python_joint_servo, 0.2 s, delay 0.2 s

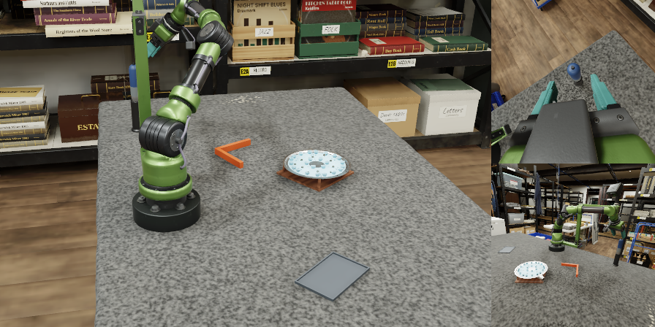R joints -45 53 69 60 -37 84 -85, 3 566 1024, -60 28 -75, 42 91 0, 66. Camera -90 -1337 1534, 19 88 -43, 98 -21 1
arm.servo_j([-0.783, 0.925, 1.205, 1.054, -0.647, 1.459, -1.489])
arm.gripper.move(0.066)

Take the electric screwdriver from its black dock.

arm.servo_j([-0.818, 0.954, 1.190, 1.080, -0.641, 1.380, -1.448])
